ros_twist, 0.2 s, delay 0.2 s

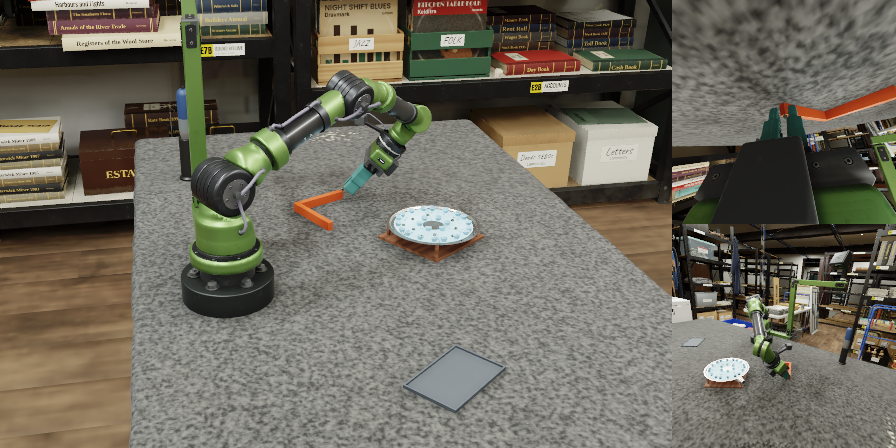R 323 386 794, -60 19 -77, -30 -95 1, 13. Camera -90 -1337 1534, 19 88 -43, 98 -21 1

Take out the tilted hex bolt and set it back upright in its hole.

twist: {linear: {x: -0.003, y: 0.005, z: -0.019}, angular: {x: 0.08, y: 0.29, z: 0.00}}
gripper: {position: 0.013}
